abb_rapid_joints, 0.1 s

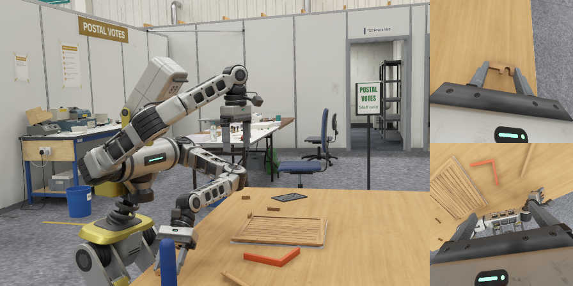R joints 119 8 -81 59 -71 115 -122, 463 -37 362, 0 0 -100, 0 -100 0, 110. L joints 74 -8 -95 83 -117 42 15, 359 -270 42, 11 -69 -71, -99 -13 -2, 53. Torso joints 305. Base. Camera 1131 -1208 529, -53 84 -12, 85 53 -4
T_ROB_R: MoveAbsJ [118.7,8.0,-81.0,59.0,-70.5,114.8,-122.4], vmax, fine, tool0;
T_ROB_R: g_MoveTo 110.0;
T_ROB_L: MoveAbsJ [74.2,-7.9,-94.9,83.1,-116.6,42.1,15.4], vmax, fine, tool0;
T_ROB_L: g_MoveTo 52.6;
Set_torso [305.2];
Set_base [0.0,0.0,0.0];

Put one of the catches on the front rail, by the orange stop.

T_ROB_L: MoveAbsJ [79.0,-5.1,-94.3,87.0,-111.0,46.7,9.9], vmax, fine, tool0;
T_ROB_L: g_MoveTo 42.6;
Set_base [0.0,0.1,0.0];
